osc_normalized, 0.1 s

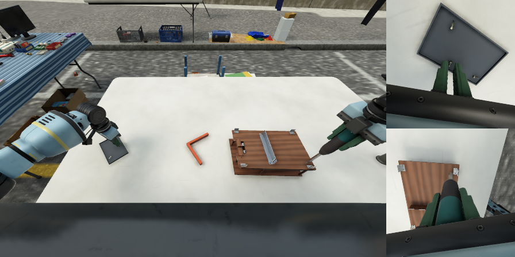R 391 -466 245, 0 -1 -100, -96 -27 0, 33. L 517 379 40, 0 0 -100, 52 86 0, 11. Base. Camera 150 0 618, 62 0 -78, 0 -100 0

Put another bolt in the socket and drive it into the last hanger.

[0.000, 0.000, 0.013, 0.000, 0.000, 0.000, 1.00, 0.000, 0.000, 0.000, 0.000, 0.000, 0.000, 0.80, 0.000, 0.000, 0.000]
